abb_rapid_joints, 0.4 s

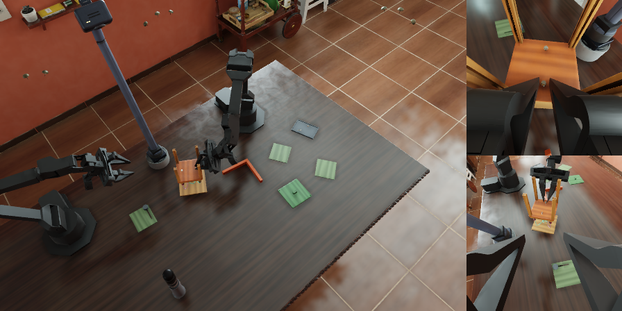R joints 74 -37 128 2 39 -3, 146 -158 266, 19 74 -65, 97 -25 0, 50. L joints 49 7 114 53 57 -100, 220 82 121, -37 -60 -71, -87 49 3, 13. Camera 941 -272 1317, -46 34 -82, 63 77 -3
T_ROB_R: MoveAbsJ [73.7,-36.7,128.0,2.0,39.0,-2.9], vmax, fine, tool0;
T_ROB_R: g_MoveTo 50.1;
T_ROB_L: MoveAbsJ [48.5,7.0,113.7,53.1,57.2,-99.9], vmax, fine, tool0;
T_ROB_L: g_MoveTo 13.1;

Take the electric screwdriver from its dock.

T_ROB_R: g_MoveTo 50.0;
T_ROB_L: MoveAbsJ [47.0,5.9,113.5,52.4,58.6,-99.8], vmax, fine, tool0;
T_ROB_L: g_MoveTo 13.5;
